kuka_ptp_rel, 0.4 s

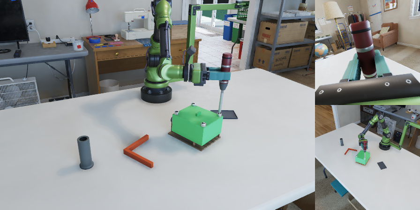R joints 16 24 -4 115 70 100 9, 469 57 274, 54 84 1, 84 -54 1, 34. Camera 1163 -548 581, -81 39 -44, 43 90 1

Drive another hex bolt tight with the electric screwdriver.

PTP_REL {A1 0.21, A2 1.38, A3 0.27, A4 0.23, A5 0.06, A6 0.32, A7 -1.74}
GRIP(0.0)
